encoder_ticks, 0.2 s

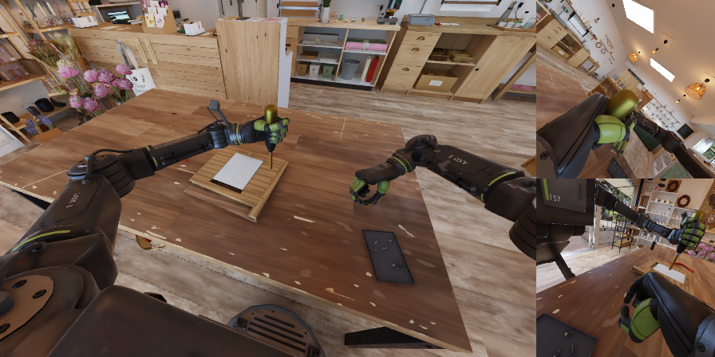R joints 87 27 -106 48 -26 96 98, 475 -149 97, -49 13 -86, -22 94 27, 0, tips 18 37 107, 19 57 108, 6 43 74, -10 40 66, -21 39 60. L joints 69 48 -78 80 5 51 158, 520 95 269, -44 -89 8, -89 42 -18, 0, tips 37 -65 102, 20 -35 72, 5 -33 72, -9 -29 69, -20 -28 67. Torso joints 332. Base. Head 17 47. Camera 101 24 541, 65 20 -73, 29 -96 0
3034,2357,836,2598,1754,3143,3158,0,18,37,107,19,57,108,6,43,74,-10,40,66,-21,39,60,2835,2599,1166,2962,2104,2625,3848,0,37,-65,102,20,-35,72,5,-33,72,-9,-29,69,-20,-28,67,332,0,0,2048,2239,2580

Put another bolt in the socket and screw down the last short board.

3043,2353,820,2625,1715,3149,3077,0,18,37,107,19,57,108,6,44,74,-9,40,66,-21,39,60,2832,2598,1164,2959,2100,2627,3843,0,34,-73,97,21,-43,53,5,-44,54,-10,-42,49,-22,-39,48,338,0,0,2048,2239,2580
